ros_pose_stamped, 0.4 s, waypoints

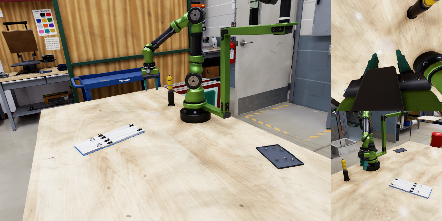R 162 -213 160, -5 -17 -98, -96 28 0, 52. Camera 621 1013 473, -38 -86 -33, -90 43 -8
pose: {position: {x: 0.1624, y: -0.2131, z: 0.1595}, orientation: {x: 0.597, y: -0.798, z: 0.055, w: 0.070}}
gripper: {position: 0.0522}

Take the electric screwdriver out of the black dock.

pose: {position: {x: 0.0295, y: -0.2758, z: 0.2215}, orientation: {x: 0.430, y: -0.877, z: 0.097, w: 0.194}}
